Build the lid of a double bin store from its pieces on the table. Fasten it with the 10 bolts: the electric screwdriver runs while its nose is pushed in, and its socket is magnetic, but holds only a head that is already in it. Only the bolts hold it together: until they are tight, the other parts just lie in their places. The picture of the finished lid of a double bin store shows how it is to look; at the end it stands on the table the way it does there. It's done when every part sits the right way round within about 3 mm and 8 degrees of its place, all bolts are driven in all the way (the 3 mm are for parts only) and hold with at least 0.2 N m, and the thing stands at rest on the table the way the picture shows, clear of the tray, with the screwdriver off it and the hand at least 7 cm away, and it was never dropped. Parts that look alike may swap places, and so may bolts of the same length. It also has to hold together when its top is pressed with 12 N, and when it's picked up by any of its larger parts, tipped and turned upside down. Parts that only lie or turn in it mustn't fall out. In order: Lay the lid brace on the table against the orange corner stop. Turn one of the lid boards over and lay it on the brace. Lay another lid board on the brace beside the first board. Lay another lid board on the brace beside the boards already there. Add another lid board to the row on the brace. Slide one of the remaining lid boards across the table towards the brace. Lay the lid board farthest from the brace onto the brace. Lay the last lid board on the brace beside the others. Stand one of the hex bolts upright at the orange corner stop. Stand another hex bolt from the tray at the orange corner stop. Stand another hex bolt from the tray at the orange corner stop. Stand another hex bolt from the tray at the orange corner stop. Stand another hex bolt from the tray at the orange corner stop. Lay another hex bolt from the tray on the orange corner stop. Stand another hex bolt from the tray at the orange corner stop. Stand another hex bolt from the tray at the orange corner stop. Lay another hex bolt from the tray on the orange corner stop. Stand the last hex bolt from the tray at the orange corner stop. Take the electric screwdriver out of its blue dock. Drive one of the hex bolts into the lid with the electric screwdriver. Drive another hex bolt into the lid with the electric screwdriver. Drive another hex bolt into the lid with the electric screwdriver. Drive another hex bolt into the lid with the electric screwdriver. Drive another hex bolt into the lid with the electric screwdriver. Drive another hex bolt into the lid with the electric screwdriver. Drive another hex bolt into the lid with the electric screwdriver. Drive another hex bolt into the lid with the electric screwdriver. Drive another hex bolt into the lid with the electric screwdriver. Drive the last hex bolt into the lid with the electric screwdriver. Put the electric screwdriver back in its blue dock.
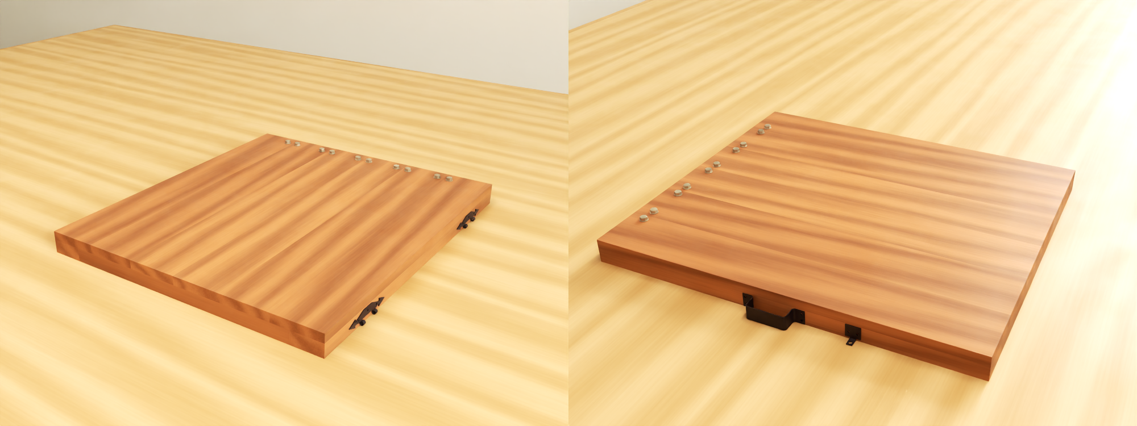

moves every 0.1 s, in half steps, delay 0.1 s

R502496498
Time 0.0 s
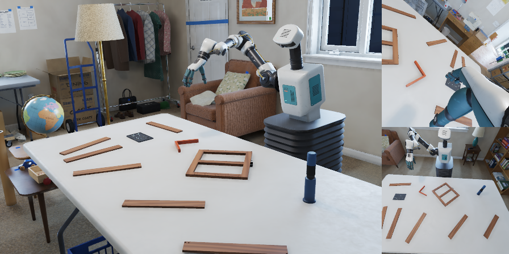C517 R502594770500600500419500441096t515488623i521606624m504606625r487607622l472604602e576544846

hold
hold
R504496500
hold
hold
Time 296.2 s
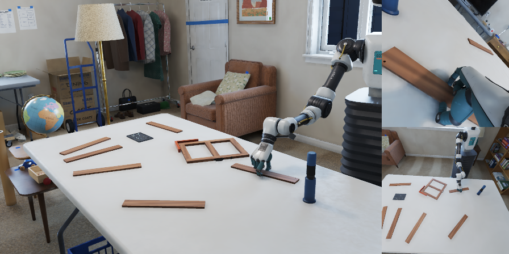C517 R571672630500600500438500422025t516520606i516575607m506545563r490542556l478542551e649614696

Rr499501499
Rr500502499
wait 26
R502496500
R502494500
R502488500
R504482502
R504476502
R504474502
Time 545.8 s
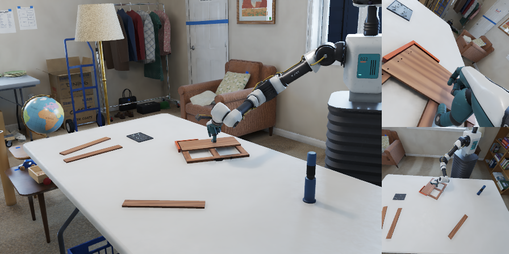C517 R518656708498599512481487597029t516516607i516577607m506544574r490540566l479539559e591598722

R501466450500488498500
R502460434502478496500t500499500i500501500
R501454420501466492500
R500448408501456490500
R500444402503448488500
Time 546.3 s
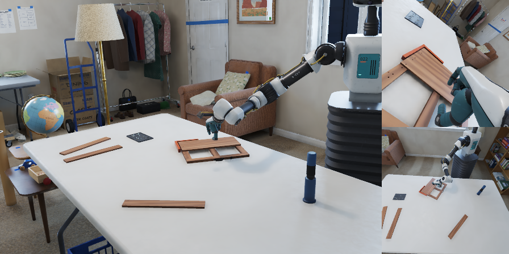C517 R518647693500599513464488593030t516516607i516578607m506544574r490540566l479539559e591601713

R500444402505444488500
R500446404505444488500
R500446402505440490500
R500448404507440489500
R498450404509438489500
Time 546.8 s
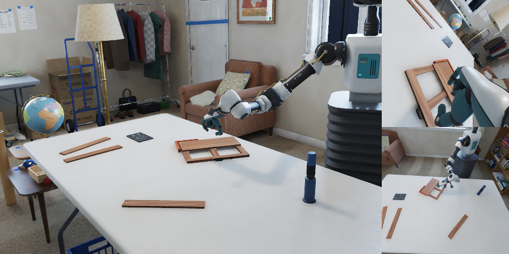C517 R517634668503598518424490564030t516516607i516578607m506544574r490540566l479539559e593605697

R498452404511436491500
R498452402514436493500
R502450402514436493500
R504450404514436495500
R502450404514434497500
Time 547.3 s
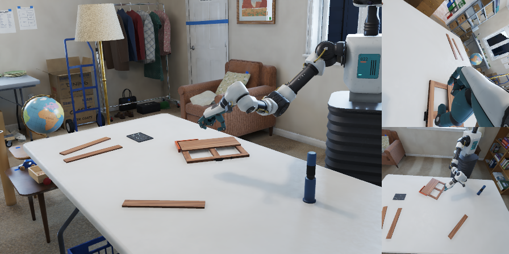C517 R517622644497596529401493513030t516516607i516578607m506544574r490540566l479539559e596605679

R500452404514436499500
R502450402514436499500
R506450403514434501500
R506450405514434505500
R506450407514434507500
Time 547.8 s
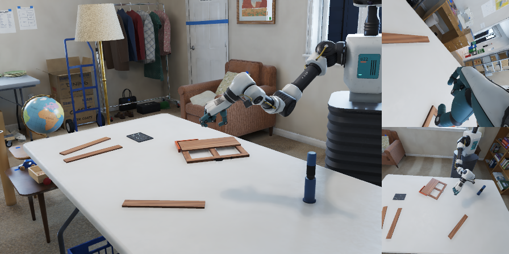C517 R516611619480591536409496458030t516516607i516578607m506544574r490540566l479539559e599599663

R504450410513436507500
R502452410511438507500
R502454414511442507500
R503456420509446509500
R503460428507452510500
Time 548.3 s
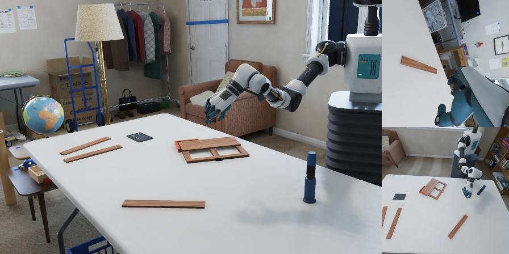C517 R515599596457586529444499417030t516516607i516578607m506544574r490540566l479539559e601590651

R502464436505458508500
R502468444502466506500
R505472454502474506500
R505476462500480506500
R504478470500486504500
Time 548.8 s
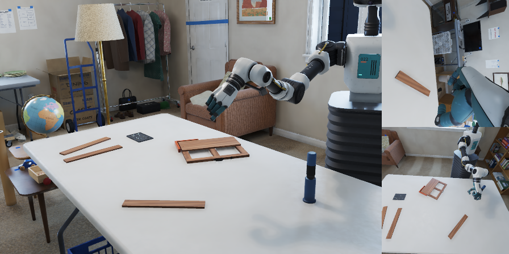C517 R515592581445582517472501404030t516516607i516578607m506544574r490540566l479539559e602580644

R505482478
R503486484
R504492494
hold
hold
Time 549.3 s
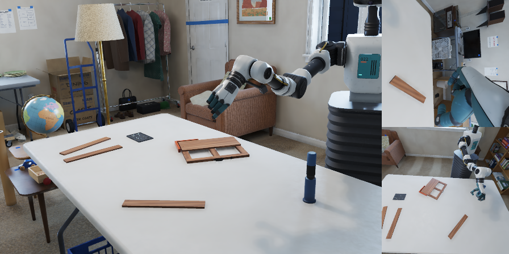C517 R515589576443581514476500403030t516516607i516578607m506544574r490540566l479539559e602576641

hold
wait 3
B501501500
B506504499
B515510499
B523516498
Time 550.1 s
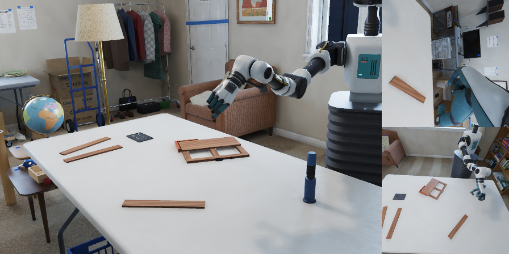C517 R515589575443581514476500403030t516516607i516578607m506544574r490540566l479539559e603576638

B524517498
B517512499
hold
hold
hold
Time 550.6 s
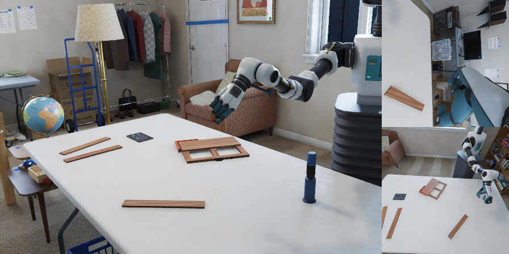C517 R517589564443581515476500403030t516516607i516578607m506544574r490540566l479539559e604577630

hold
hold
hold
hold
hold
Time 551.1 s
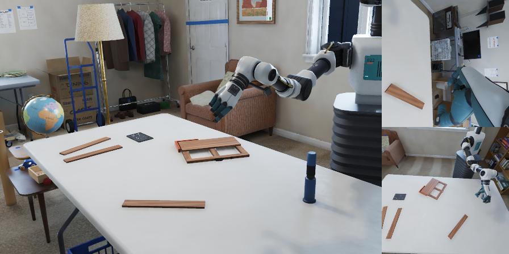C517 R517589564443581514476500403030t516516607i516578607m506544574r490540566l479539559e605576630

hold
hold
hold
hold
hold
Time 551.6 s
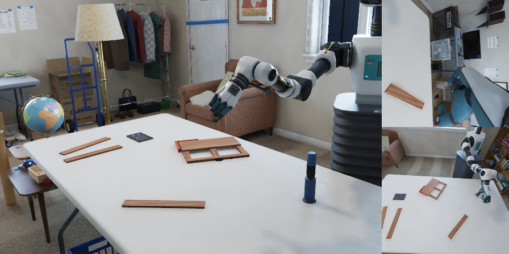C517 R517589565443581514476500403030t516516607i516578607m506544574r490540566l479539559e604576630

hold
R504500502
R504510502e498512500
R502524502e496528498
R502538502e494544496
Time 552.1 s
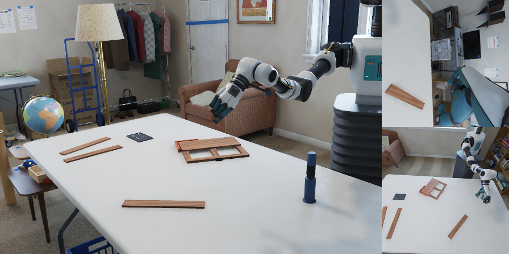C517 R517592565443581514476500403030t516516607i516578607m506544574r490540566l479539559e604579630

R502544500e494556496
R504550500500500500500e492568495
R504560502e490580495
R502566502e487590493
R502572502502500500500e485602489
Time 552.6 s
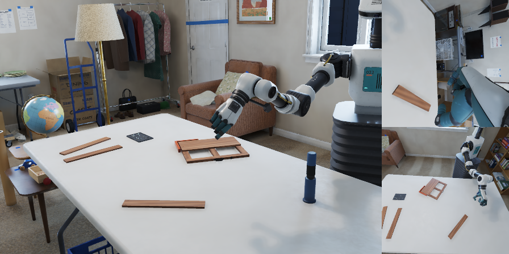C517 R517608565443581514476500403030t516516607i516578607m506544574r490540566l479539559e603596630

R502576502e483612485
R502572500e479620481
R502570500e472628478
R502566500e468632472
R500560500e464634468
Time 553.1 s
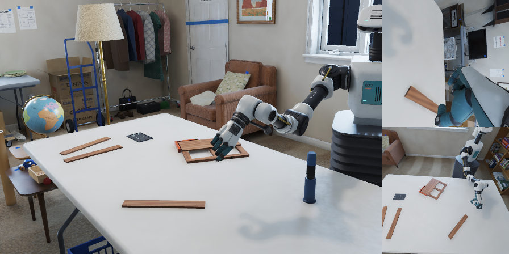C517 R517628565442580514476500403030t516516607i516578607m506544574r490540566l479539559e603617631

R500552500e462632464
R500542500e459626463
R500528500e459616461
R500516500500500498500e459602461
Re464582464
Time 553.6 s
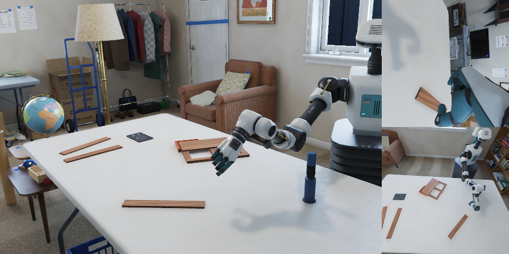C517 R517639565442580514476500403030t516516607i516578607m506544574r490540566l479539559e600633631

R502492502e470560466
Re476540472
Re483526481
hold
hold
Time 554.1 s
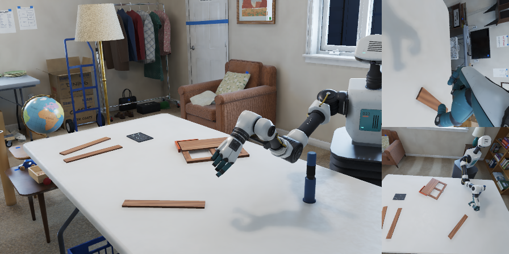C517 R517639565443581514476500403030t516516607i516578607m506544574r490540566l479539559e596641626

hold
hold
hold
hold
R498502500
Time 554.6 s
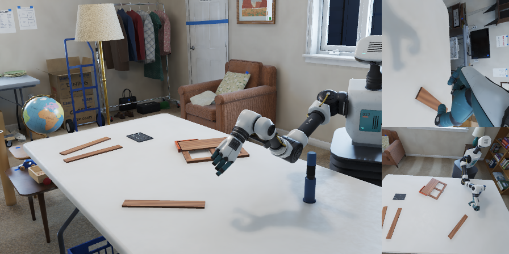C517 R517638565443581514476500403030t516516607i516578607m506544574r490540566l479539559e596641627

R488510501500498500500
R476522500500496500500
R466532500500492500500
R460536501500490502500
R456538501498490502500
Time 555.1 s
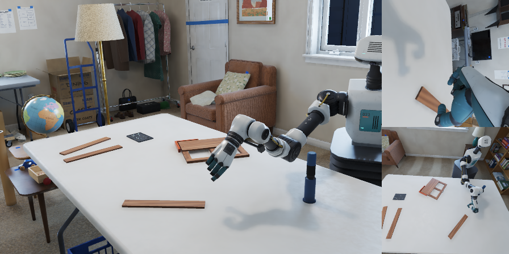C517 R510645565442581512480500402030t516516607i516578607m506544574r490540566l479539559e594640628

R458538499498490500500
R464534500498490500500
R470530502500492502500
R478524501500494502500
R484520499
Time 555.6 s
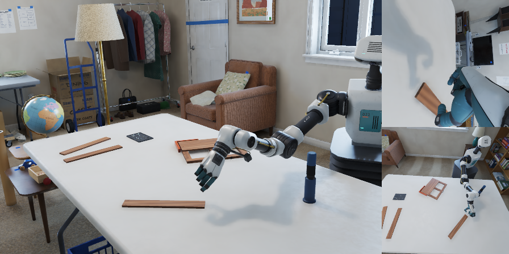C517 R500654564442581507488500401030t516516607i516578607m506544574r490540566l479539559e591636629

R490514501500498500500
R494510500
hold
hold
hold
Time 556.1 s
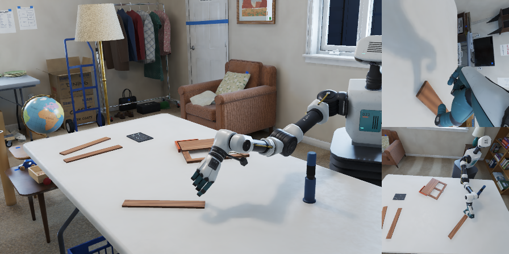C517 R498656564442581507488500401030t516516607i516578607m506544574r490540566l479539559e591634629

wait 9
R504492504
R502490504500498500500
R502492504
R502498504
hold
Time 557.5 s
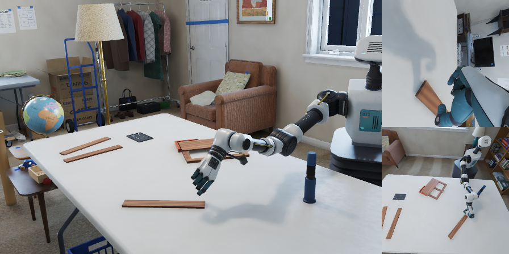C517 R498656564442581506489500401030t516516607i516578607m506544574r490540566l479539559e591634629

R502500502
hold
R504496502
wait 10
R504498502
R502512502
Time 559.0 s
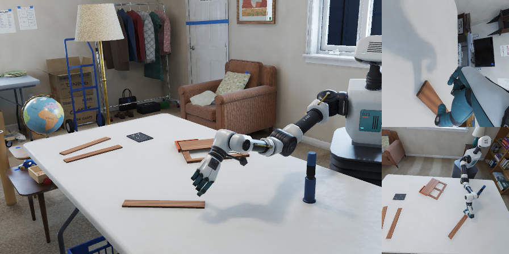C517 R498657564442581506489500401030t516516607i516578607m506544574r490540566l479539559e591634629

R500528504
R500544504
R502546504
R504544502
R506536502498498502500
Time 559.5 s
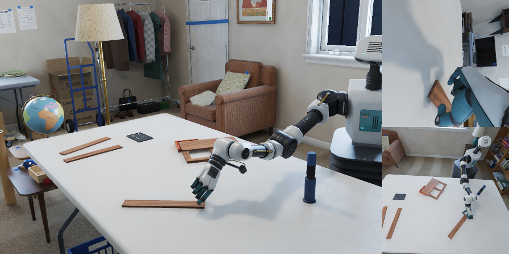C517 R498667565442581507489500401030t516516607i516578607m506544574r490540566l479539559e591637630

R504526502
R504518504
hold
Rt500499500
R502504502
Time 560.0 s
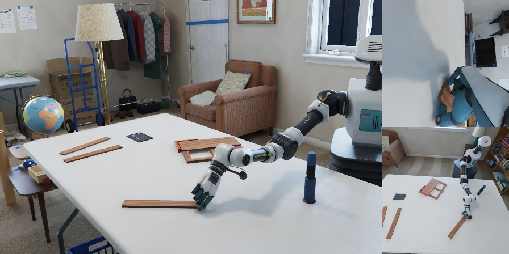C517 R498671564441580505490499400029t515516607i516578607m506544574r490540566l479539559e592639631

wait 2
Rt502498501
Ri500501501
Rt502501500i500498501
Rt501504499i500496499m500500499
R502502504t501509499i501492498m500500497r500500497l500500498
R502500502t502512497i502488496
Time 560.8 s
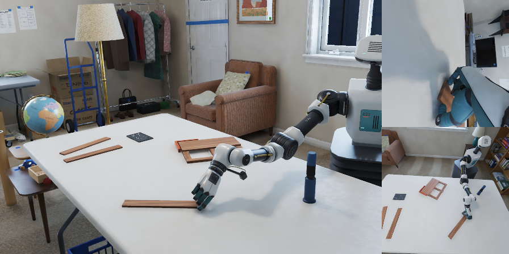C517 R498671565441580505490499401027t515518606i516576607m506544574r490540566l479539559e592639631

R504498502t502509498i501491498m500500497r500500497l501500497
Rt502510498i501491498m500500497r500500497
Rm500500497l501500498
Rt502511498i501490498m500500497r500500497l500500498
Rm500500497r500500497l500500498
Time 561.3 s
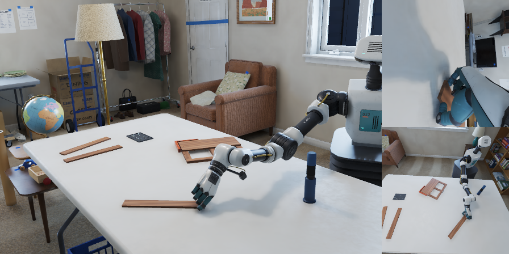C517 R498671565441580505490499400024t515519606i516574607m507544569r490540561l480539555e592639631

Rm500500497l500500498
R504498502m500500497r500501497l500501498
Rm500500497l500501498
Rm500501498
Rr500501499l500501499
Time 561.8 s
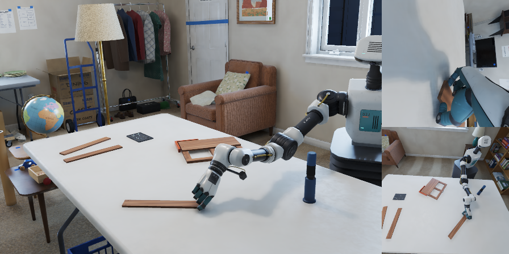C517 R498671565441580505490499400025t515519607i516574607m507545563r490542557l479541551e592639631

Rm500501499
Rl500501499
Rr499501499
hold
hold
Rr500501499
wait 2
R506498506502498498500
R511496513502492498500
R515494521502484498500t502511497
R518494527500478500500
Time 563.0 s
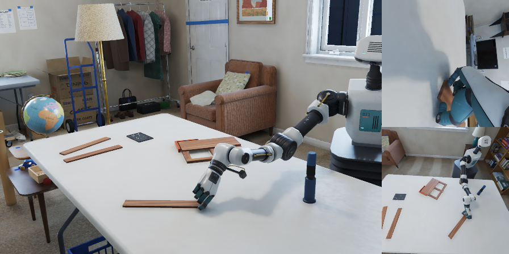C517 R499671566442581503495500400025t516520607i516575607m507545563r490543556l478541551e591641634

R520494529500474500500
R520494533500472500500i502489496
R522494533500472500500
R522492533500472500500t500511497
R522494531500472500500
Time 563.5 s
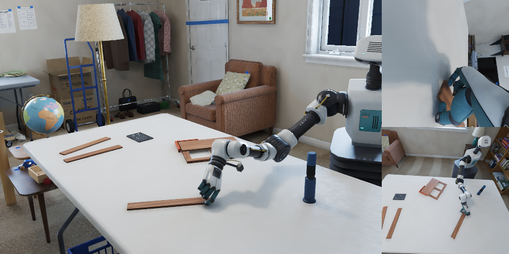C517 R504670574442581488521501402025t517520607i517574607m507545563r490543556l478541551e587647648

R520494531500472500500
R520496533500470498500
R520494533500470498500
R520494533500472500500
R520496533498472500500
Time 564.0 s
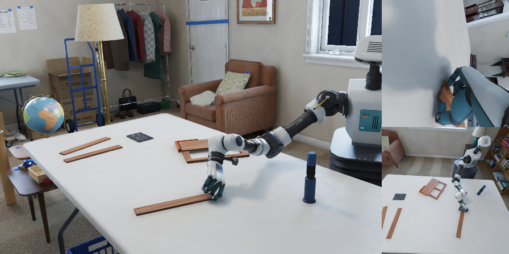C517 R508670580446581476542501409025t517520607i517574607m507545563r490543556l478541551e583647661

R520496533498472500500t499511497
R520494533500472500500
R522494531500472500500
R522494533500470498500
R520496533500470498500
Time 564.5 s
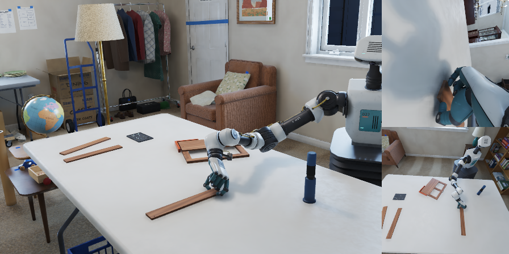C517 R513670588454581463563500422025t516520607i517574607m507545563r490543556l478541551e579643671

R520496533500472500500
R522498533500472500500
R522496535500472500500
R522494535500472500500
R522494535500472500500
